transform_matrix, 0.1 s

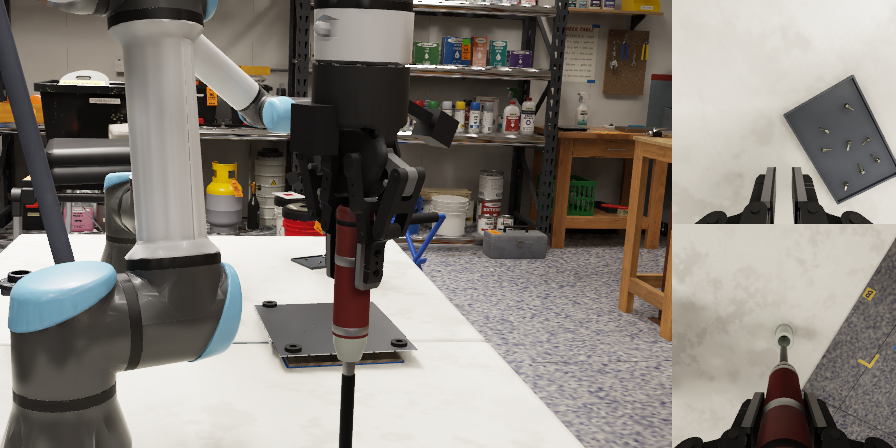R 342 -736 330, 0 0 -100, 48 -88 0, 32. L 481 487 113, 0 -1 -100, 9 100 -1, 12. Camera 232 -1391 485, 14 97 -19, 99 -13 4
right matrix: 0.879 0.477 0.003 0.342 0.477 -0.879 0.001 -0.736 0.003 0.001 -1.000 0.330; gripper: 0.032
left matrix: -0.996 0.088 -0.002 0.481 0.088 0.996 -0.007 0.487 0.001 -0.007 -1.000 0.113; gripper: 0.012

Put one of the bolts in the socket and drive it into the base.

right matrix: 0.879 0.477 0.003 0.342 0.477 -0.879 0.001 -0.736 0.003 0.001 -1.000 0.331; gripper: 0.022
left matrix: -0.996 0.087 0.003 0.499 0.087 0.996 0.001 0.532 -0.003 0.001 -1.000 0.115
